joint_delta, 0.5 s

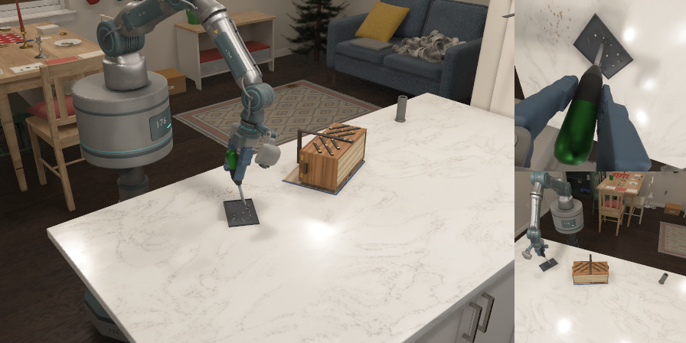R joints 21 57 83 -16 49 112, 572 -266 918, -21 -15 -97, 84 -53 -11, 36. Torso joints 305. Base. Camera 1124 -1556 1674, -31 83 -47, 94 35 -1

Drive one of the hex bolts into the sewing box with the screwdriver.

R700532528908467090464 B500500500
